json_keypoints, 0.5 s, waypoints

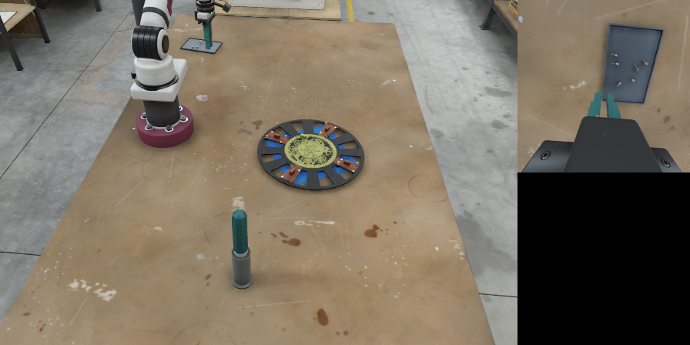R 43 502 797, 0 0 -100, 19 98 0, 10. Camera 385 -996 1563, -7 72 -69, 100 10 0
{"arm": {"points": [42.3, 501.8, 917.2, 39.8, 487.1, 797.2, 45.5, 516.6, 797.3]}}

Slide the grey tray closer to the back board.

{"arm": {"points": [42.5, 500.6, 898.5, 40.0, 485.9, 778.5, 45.6, 515.4, 778.5]}}
